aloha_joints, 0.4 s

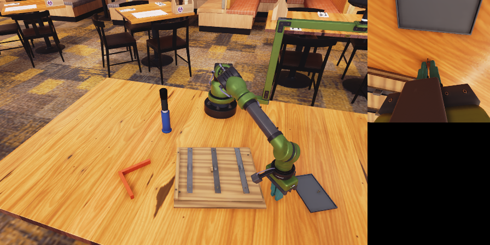R joints -11 66 41 58 -56 80 -111, 478 296 14, -8 8 -99, 73 68 0, 10. Camera 1059 164 720, -75 -26 -60, -31 95 -2
[-0.187, 1.144, 0.711, 1.021, -0.970, 1.404, -1.941, 0.10]

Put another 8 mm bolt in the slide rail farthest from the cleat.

[-0.187, 1.140, 0.710, 1.019, -0.969, 1.411, -1.944, 0.00]
